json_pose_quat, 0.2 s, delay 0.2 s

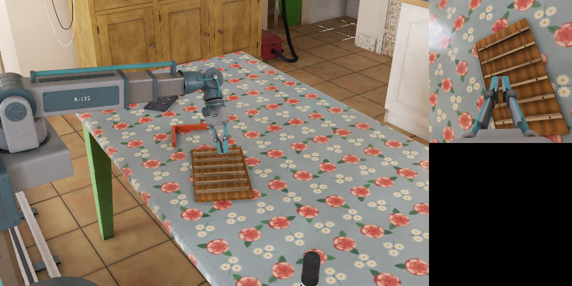R 616 -189 86, -13 -54 -83, -73 62 -29, 6. Base. Camera -124 -1386 914, 44 75 -50, 86 -52 -2
{"arm": {"position": [0.616, -0.189, 0.086], "rotation": [0.173, 0.365, -0.884, 0.236], "gripper": 0.006}, "base": [0.000, 0.000, 0.000]}

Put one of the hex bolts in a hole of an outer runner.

{"arm": {"position": [0.608, -0.279, 0.075], "rotation": [0.254, 0.470, -0.824, 0.190], "gripper": 0.004}}
